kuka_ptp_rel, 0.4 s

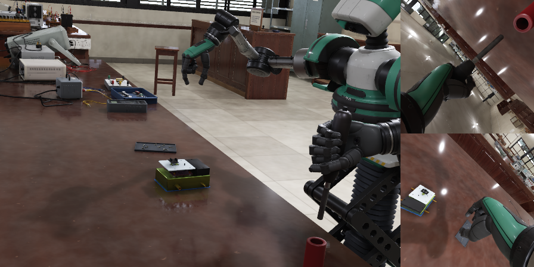R joints 71 68 -37 115 67 -89 37, 518 -295 278, -1 0 -100, 100 0 -1, 19, tips 15 23 124, 15 71 125, 7 44 74, -10 41 66, -21 39 59. L joints 18 37 33 103 76 -61 -128, 578 497 274, 93 35 -11, -33 93 17, 0, tips 35 -62 103, 20 -36 70, 6 -35 71, -9 -31 69, -21 -31 68. Torso joints 207. Base. Camera 1098 1225 540, -36 -89 -26, -93 36 8

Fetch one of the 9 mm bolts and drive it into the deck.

L: PTP_REL {A1 0.24, A2 0.36, A3 -0.03, A4 0.17, A5 -0.06, A6 -0.19, A7 0.56}
L: SET_index({index_x -0.8, index_y 0.1, index_z 0.9})
L: SET_middle({middle_x -0.8, middle_y 0.4, middle_z -1.0})
L: SET_ring({ring_x 0.0, ring_y 0.4, ring_z -2.4})
L: SET_little({little_x 0.3, little_y 0.9, little_z -1.4})
